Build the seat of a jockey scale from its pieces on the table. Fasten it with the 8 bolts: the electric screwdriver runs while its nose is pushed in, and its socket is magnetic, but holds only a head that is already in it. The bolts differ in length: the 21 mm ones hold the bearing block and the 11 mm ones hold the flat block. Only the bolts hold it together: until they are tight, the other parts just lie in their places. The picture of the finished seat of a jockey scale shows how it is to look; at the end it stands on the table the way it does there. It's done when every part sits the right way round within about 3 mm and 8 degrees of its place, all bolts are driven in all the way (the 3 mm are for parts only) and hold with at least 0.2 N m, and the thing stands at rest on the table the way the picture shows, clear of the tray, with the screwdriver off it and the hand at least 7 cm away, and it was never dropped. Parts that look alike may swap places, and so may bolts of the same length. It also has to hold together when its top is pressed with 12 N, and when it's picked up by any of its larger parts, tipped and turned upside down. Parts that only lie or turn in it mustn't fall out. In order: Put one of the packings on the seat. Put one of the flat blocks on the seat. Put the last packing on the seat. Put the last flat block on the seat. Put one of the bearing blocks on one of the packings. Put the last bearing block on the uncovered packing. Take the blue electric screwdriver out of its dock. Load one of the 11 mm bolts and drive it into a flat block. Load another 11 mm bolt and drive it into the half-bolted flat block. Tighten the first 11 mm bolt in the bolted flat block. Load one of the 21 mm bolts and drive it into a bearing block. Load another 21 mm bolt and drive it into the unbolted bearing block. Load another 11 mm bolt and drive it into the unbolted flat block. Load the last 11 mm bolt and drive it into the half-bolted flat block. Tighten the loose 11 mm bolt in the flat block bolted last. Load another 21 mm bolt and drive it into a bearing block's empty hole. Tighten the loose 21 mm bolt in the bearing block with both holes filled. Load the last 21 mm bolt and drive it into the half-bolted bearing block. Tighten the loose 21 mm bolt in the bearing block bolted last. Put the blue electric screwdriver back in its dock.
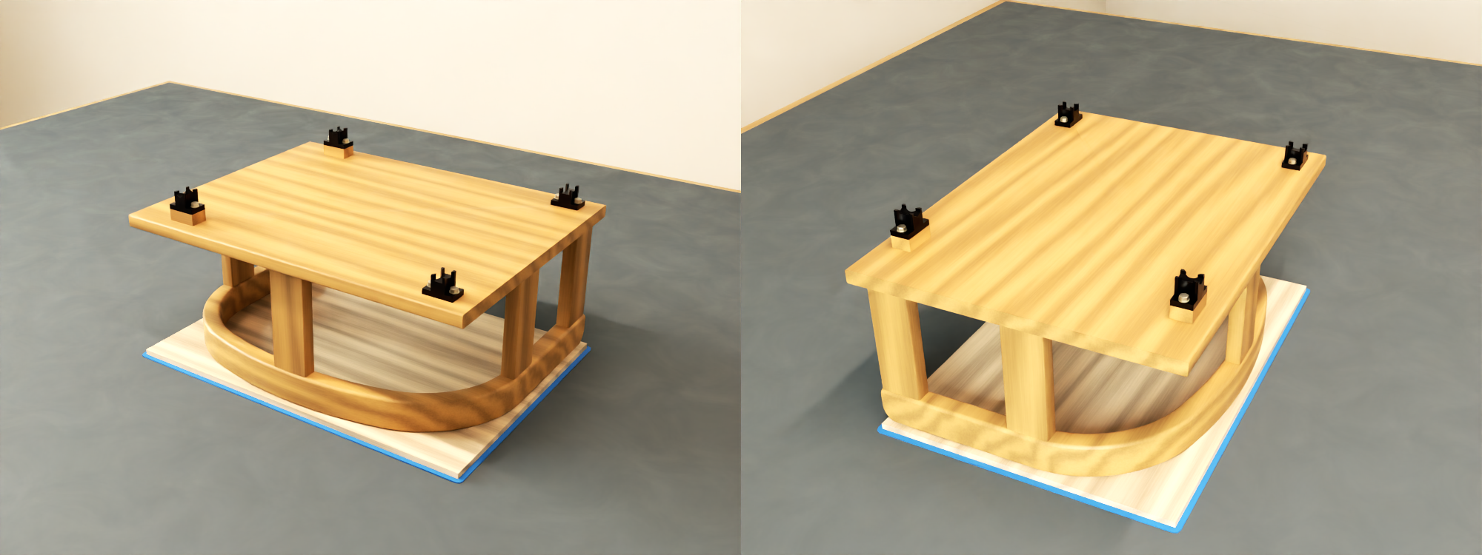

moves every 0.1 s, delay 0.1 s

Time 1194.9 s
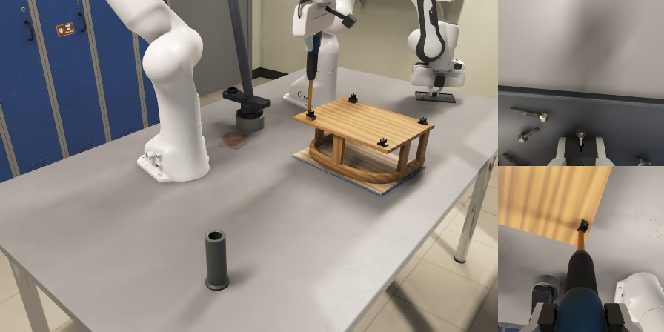C528 R541570546502600499451500413034e423493540 L686651683500600500599500485002e621508680

hold
hold
hold
hold
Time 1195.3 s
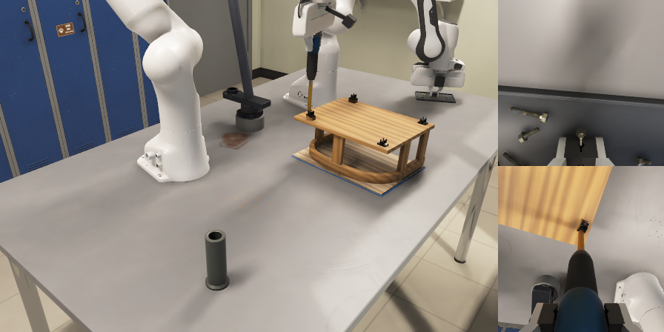C528 R541570546502600499451500413034e423493540 L686651683500600500599500485002e621508680

hold
hold
hold
hold
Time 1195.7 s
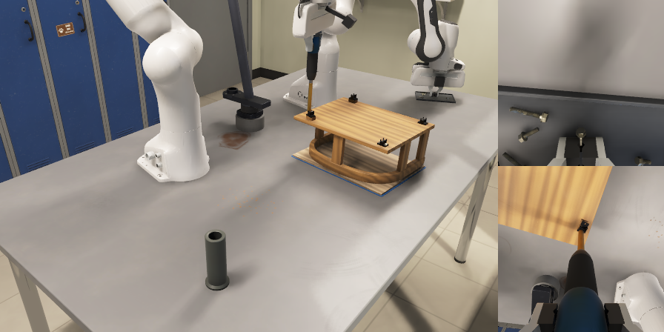C528 R541570546502600499451500413034e423493540 L686651683500600500599500485002e621508680

hold
hold
hold
hold
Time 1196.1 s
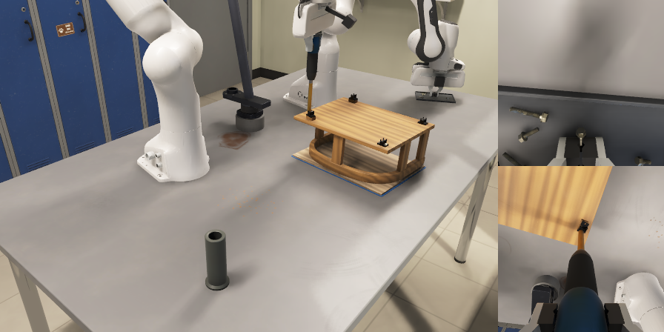C528 R541570546502600499451500413034e423493540 L686651683500600500599500485002e621508680

hold
hold
hold
hold
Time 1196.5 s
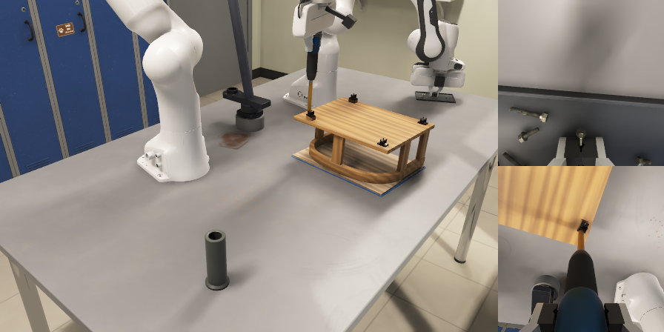C528 R541570546502600499451500413034e423493540 L686651683500600500599500485002e621508680

hold
hold
hold
R500501500
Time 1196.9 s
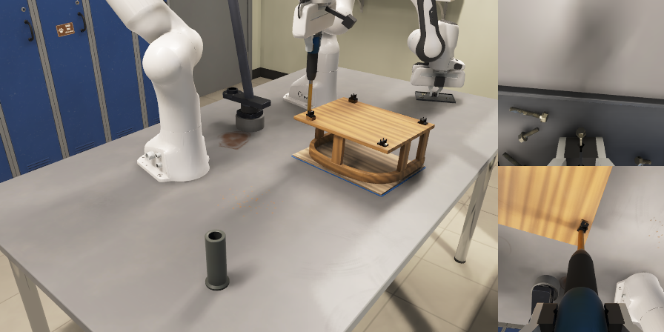C528 R541570546502600499451500413034e423493540 L686651683500600500599500485002e621508680

R500499500
R499497499
R499496499
R500494500
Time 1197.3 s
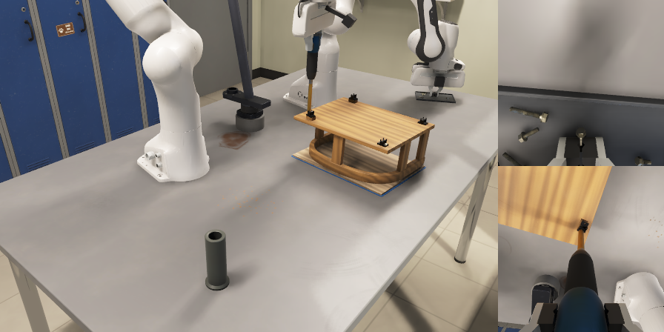C528 R541569546502600499451500413034e422493540 L686651683500600500599500485002e621508680

R501493500
hold
hold
hold
